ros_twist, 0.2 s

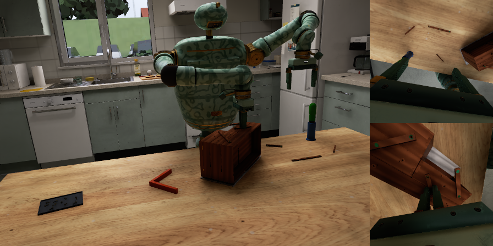R 444 24 178, 0 0 -100, -100 -2 0, 9. L 390 328 313, 0 0 -100, 0 -100 0, 110. Base. Camera 1523 -427 538, -94 17 -28, 20 98 -7

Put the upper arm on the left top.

right_twist: {linear: {x: -0.001, y: 0.001, z: -0.017}, angular: {x: 0.00, y: 0.00, z: 0.00}}
right_gripper: {position: 0.000}
left_twist: {linear: {x: 0.000, y: 0.000, z: 0.000}, angular: {x: 0.00, y: 0.00, z: 0.00}}
left_gripper: {position: 0.110}
cmd_vel: {linear: {x: 0.000, y: 0.000}, angular: {z: 0.00}}
